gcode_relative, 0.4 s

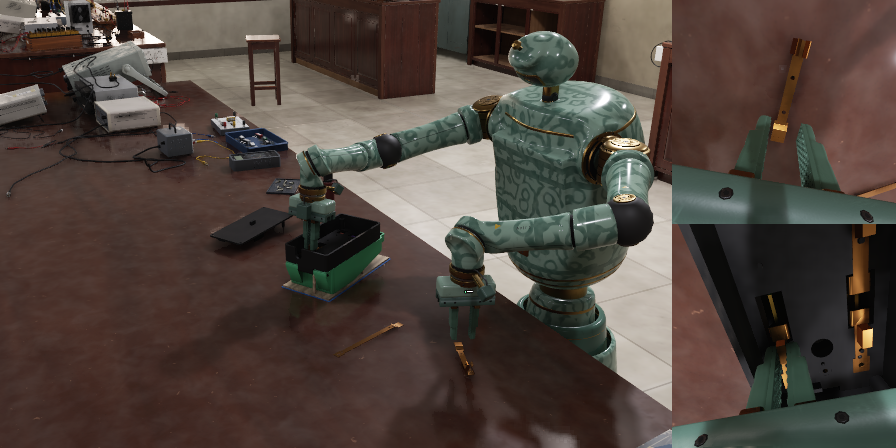R 673 -182 97, 7 4 -100, -52 85 0, 7. L 539 299 64, 0 0 -100, 93 -36 0, 27. Base. Camera 1328 1400 843, -39 -84 -37, -91 42 -1

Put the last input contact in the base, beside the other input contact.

T1 G91 G1 X1.4 Y0.7 Z-0.5 A0.2 B0.0 C0.0 S0.1
